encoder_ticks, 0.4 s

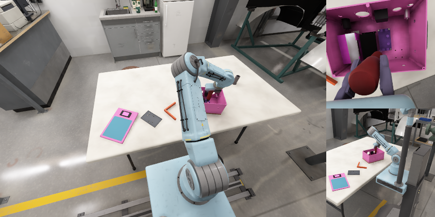R joints 1 60 -61 100 75 61 77, 557 -355 965, 41 -16 -90, -28 -96 5, 34. Torso joints 586. Base. Camera 14 166 1568, 61 -16 -78, -25 -97 0
2055,2733,1350,3189,2902,2743,2920,34,586,0,0,2048

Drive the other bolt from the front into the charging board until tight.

2056,2737,1351,3185,2898,2743,2925,0,586,0,0,2048
